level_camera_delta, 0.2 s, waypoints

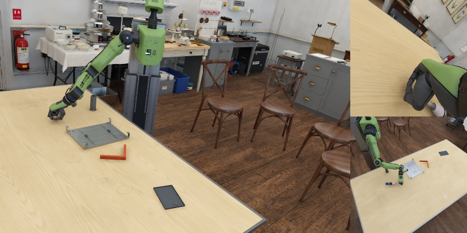R -597 885 1708, -8 99 9, -98 -6 -20, 0, tips 18 39 106, 19 51 108, 7 44 64, -10 42 57. Base. Camera 1657, 6 40 91, 99 -15 0

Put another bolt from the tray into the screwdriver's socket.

R498500503500500501500t500503498i501496497m500500500r500500500 B500500500
